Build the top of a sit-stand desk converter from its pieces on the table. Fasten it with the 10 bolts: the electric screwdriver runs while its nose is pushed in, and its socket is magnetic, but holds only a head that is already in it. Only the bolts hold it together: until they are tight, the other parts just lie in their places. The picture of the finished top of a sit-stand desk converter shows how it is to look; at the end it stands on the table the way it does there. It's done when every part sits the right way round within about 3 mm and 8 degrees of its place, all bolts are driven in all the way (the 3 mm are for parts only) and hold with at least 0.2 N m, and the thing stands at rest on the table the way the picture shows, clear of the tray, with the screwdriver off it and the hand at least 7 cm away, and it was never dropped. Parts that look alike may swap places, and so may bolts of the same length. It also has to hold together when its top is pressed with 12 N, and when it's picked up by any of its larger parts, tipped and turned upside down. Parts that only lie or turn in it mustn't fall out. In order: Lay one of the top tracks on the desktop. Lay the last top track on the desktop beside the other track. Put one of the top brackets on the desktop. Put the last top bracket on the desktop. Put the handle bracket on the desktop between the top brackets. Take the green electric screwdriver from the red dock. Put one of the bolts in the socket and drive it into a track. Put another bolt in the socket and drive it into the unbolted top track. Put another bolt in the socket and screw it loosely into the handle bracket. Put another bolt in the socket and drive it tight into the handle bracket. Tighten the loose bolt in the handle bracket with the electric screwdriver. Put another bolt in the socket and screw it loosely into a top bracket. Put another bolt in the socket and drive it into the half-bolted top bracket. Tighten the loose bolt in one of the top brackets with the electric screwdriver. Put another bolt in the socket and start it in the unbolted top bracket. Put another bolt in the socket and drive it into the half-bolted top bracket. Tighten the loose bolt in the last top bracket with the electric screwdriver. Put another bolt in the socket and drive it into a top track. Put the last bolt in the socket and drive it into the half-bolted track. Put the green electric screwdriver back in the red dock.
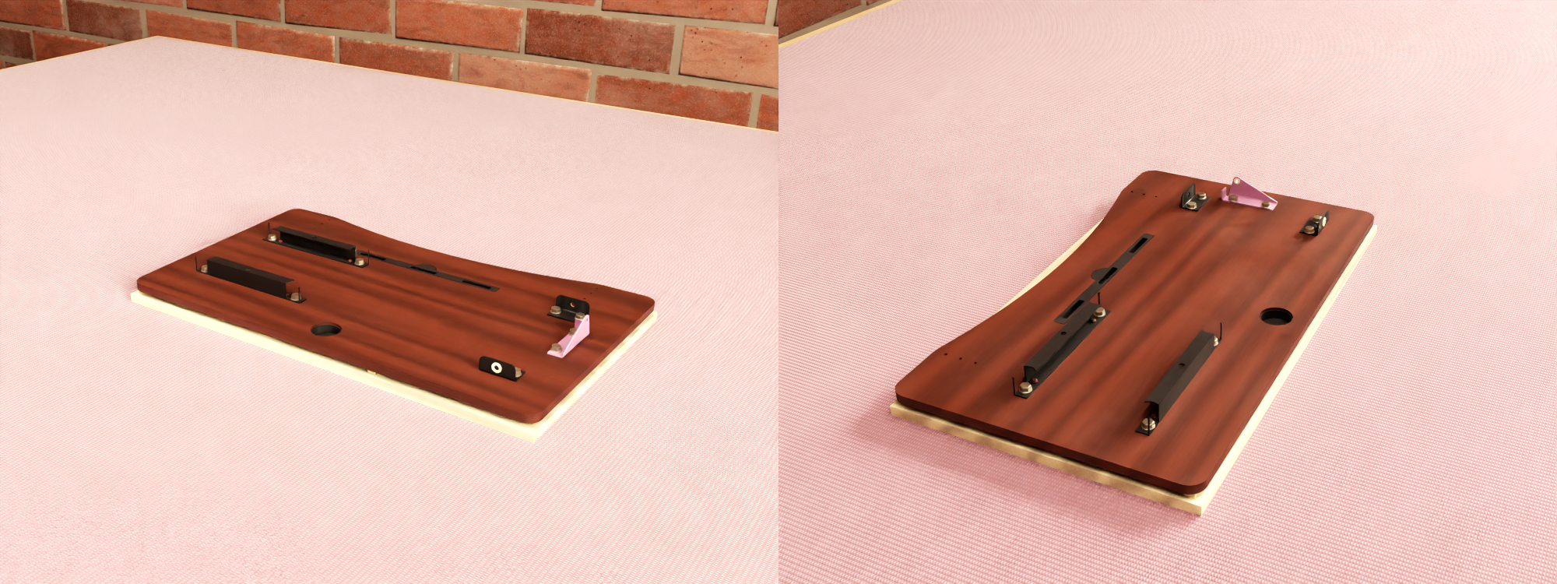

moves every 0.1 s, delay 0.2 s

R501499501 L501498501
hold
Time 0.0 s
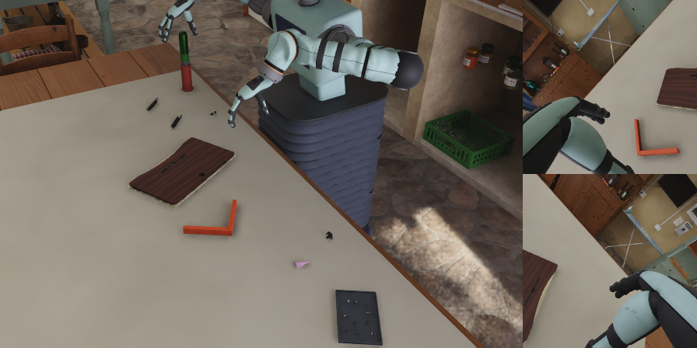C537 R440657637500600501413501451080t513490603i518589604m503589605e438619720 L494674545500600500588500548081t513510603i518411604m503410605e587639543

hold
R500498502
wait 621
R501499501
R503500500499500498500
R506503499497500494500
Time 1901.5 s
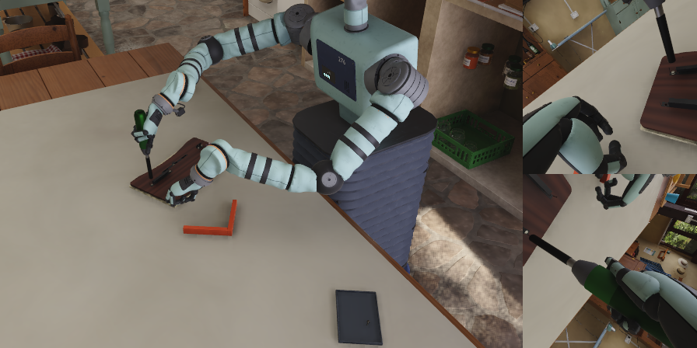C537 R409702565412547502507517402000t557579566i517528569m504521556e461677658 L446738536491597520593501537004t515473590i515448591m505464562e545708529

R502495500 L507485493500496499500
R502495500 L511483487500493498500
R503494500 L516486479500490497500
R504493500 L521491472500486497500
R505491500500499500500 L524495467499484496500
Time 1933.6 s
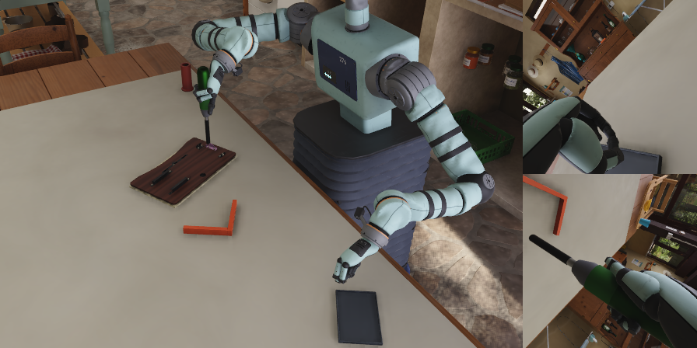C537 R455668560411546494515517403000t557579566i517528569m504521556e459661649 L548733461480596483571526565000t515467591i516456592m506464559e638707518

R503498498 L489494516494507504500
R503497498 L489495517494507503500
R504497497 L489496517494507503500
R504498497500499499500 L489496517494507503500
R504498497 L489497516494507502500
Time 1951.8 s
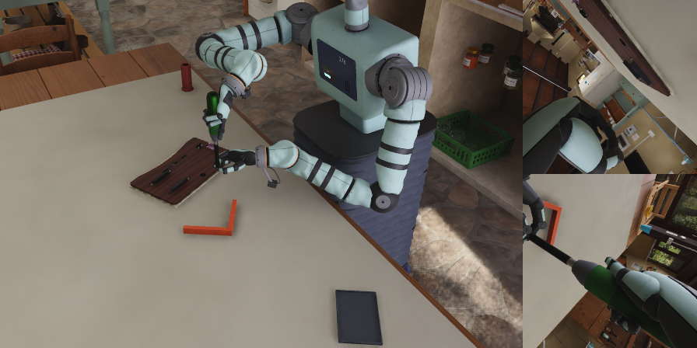C537 R461679547412546491519517403000t557579566i517528569m504521556e463666636 L471717548423507436564505423000t515467591i516456592m506464559e586730536

R501499499500493499500
R501498499500494499500
R501498500500495500500 Lt500499499
R502499500500496500500
R501499500500497499500
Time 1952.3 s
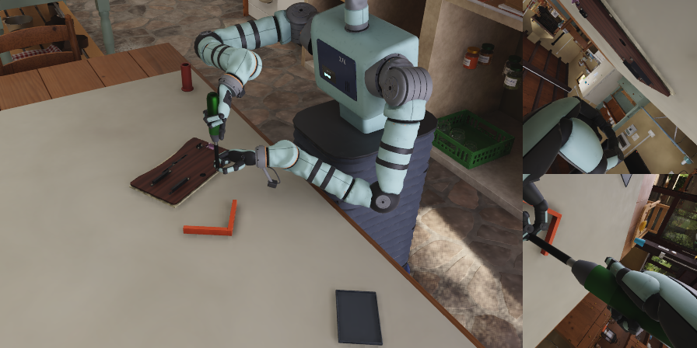C537 R461679545414546480531518406000t557579566i517528569m504521556e462666639 L471717548423507436564505423000t515467591i516456592m506464559e586730536

hold
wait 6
R502497501
hold
R502496501
R501495501
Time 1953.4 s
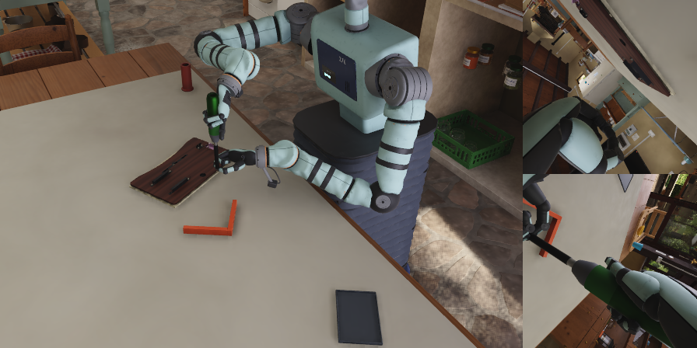C537 R461679545414547477534517408000t557579566i517528569m504521556e461666641 L471717548423507436564505423000t515467591i516456592m506464559e586730536

R501493501
R502492501
R502492501
R502492501 L501499501
R501492501
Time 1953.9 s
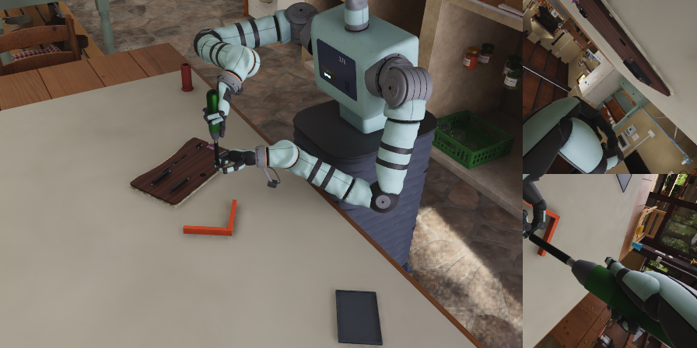C537 R461677545415547477534517408000t557579566i517528569m504521556e461665641 L471717548423507436564505423000t515466590i516457591m506464559e586730536

R501493501
R501494501
R502495501
hold
hold
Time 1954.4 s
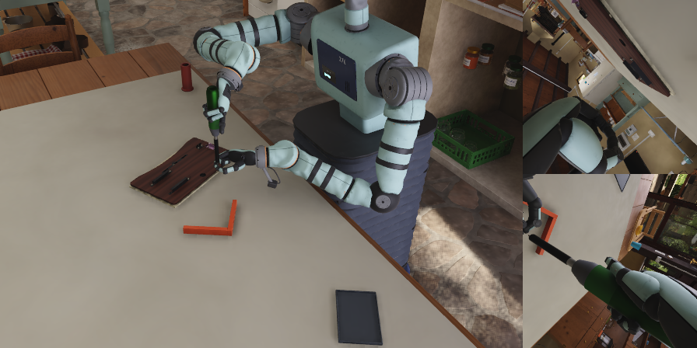C537 R461675545415547477534517408000t557579566i517528569m504521556e461663640 L471718548423507436564505423000t515466590i516457591m506464559e586730536

hold
hold
hold
hold
hold
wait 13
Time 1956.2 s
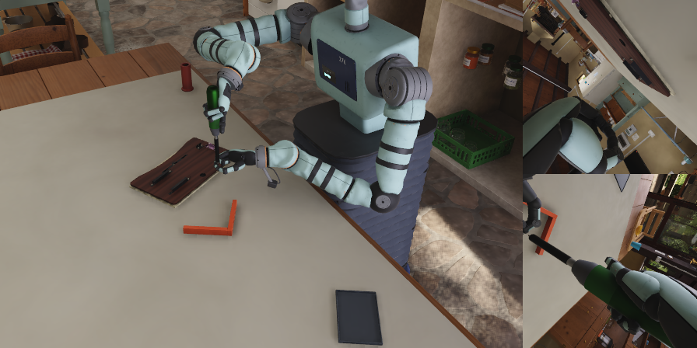C537 R462674545415547477534517408000t557579566i517528569m504521556e461663640 L471718548423507436564505423000t515466590i516457591m506464559e586730536

hold
hold
hold
hold
hold
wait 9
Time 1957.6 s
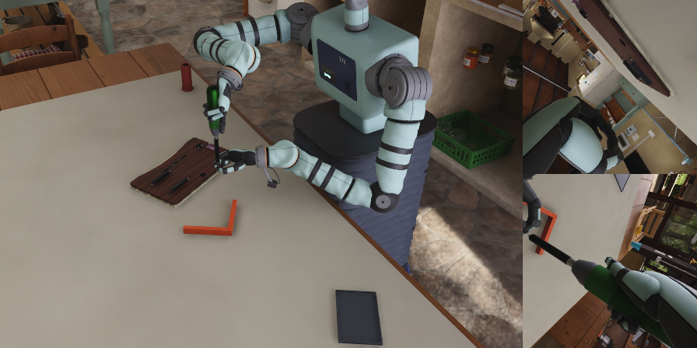C537 R462674545415547477534517408000t557579566i517528569m504521556e461663640 L471718548423507436564505423000t515466590i516457591m506464559e586730536

hold
hold
hold
hold
hold
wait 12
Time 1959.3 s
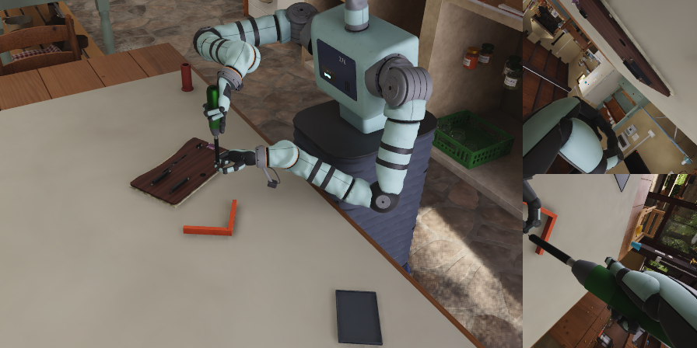C537 R462674545415547477534517408000t557579566i517528569m504521556e461663640 L471718548423507436564505423000t515466590i516457591m506464559e586730536

hold
hold
hold
hold
hold
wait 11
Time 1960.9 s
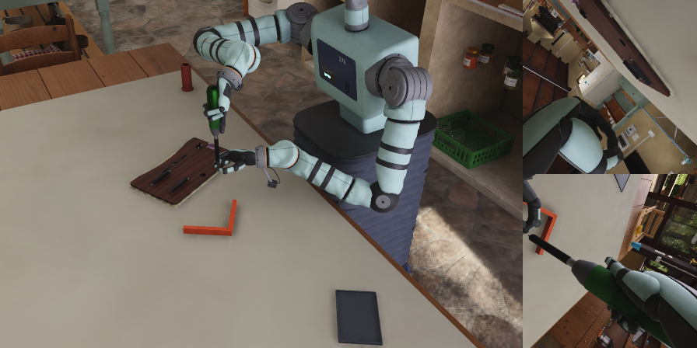C537 R462674545415547477534517408000t557579566i517528569m504521556e461663640 L471718548423507436564505423000t515466590i516457591m506464559e586730536

hold
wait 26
L502498500
L507497501t500501500i500498500
R501497501499501500500 L513495502t500504500i499494500m500500502
L518492498502500500500t500506500i499491500
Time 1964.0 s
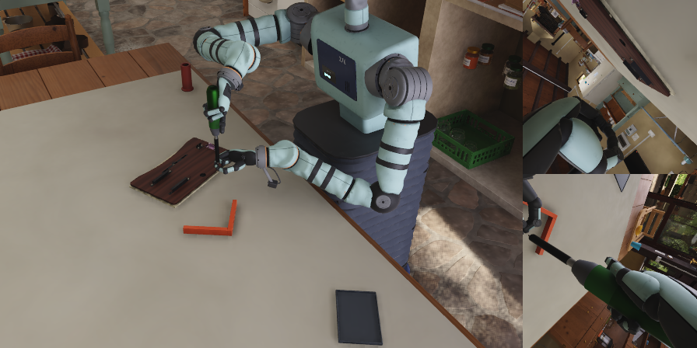C537 R462675545415547477534517408000t557579566i517528569m504521556e461663640 L471717548423507436564505423000t515466590i516457591m506464559e586730536

R501497501 L519489492505500500500
R499498502 L514489482509500500500m499500501
R497498502500501500500 L507488472512501501500t500502500
R496499502500502500500 L498489463515501501500
R495500502 L491489458517501501500
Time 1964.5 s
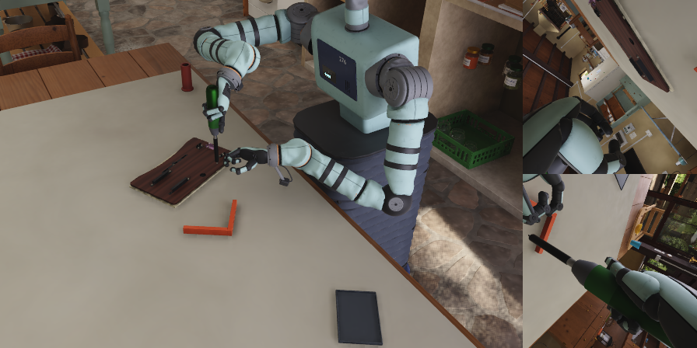C537 R461674545414546478533517407000t557579566i517528569m504521556e461663641 L479713543423514438564513424003t515472590i515448591m505464562e593729532

R494500503500502500500 L488489456517501501500
R492501504500503500500 L488487456518500501500
R490503505500503500500 L489485457518499501500
R489504505500503500500 L489482459517499501500
R487505505500503499500 L488477462517499500500
